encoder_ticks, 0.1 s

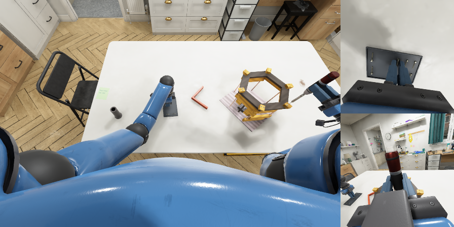R joints 72 27 85 91 -93 -69, 444 -616 359, 93 36 0, 36 -93 0, 29. L joints -23 26 65 0 -91 -63, 553 18 24, 0 0 -100, 100 8 0, 9. Torso joints 681. Base. Head 0 64. Camera 92 -1 826, 44 0 -90, 0 -100 0
2867,2350,3014,3086,995,1268,29,1790,2347,2790,2048,1007,1332,9,681,0,0,2048,2049,2777

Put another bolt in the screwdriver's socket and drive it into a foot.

2867,2347,3014,3087,996,1265,0,1790,2348,2782,2048,1015,1333,10,681,0,0,2048,2050,2777
